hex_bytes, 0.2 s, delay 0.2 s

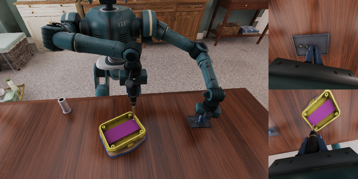R -6 458 462, 0 100 1, -100 0 -8, 30. L 376 681 467, 1 100 0, 96 0 -27, 5. Base. Camera 1462, 0 68 73, 100 0 0

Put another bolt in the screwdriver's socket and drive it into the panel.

800800800800800800FFF8077FC81E800800800EBD800800800
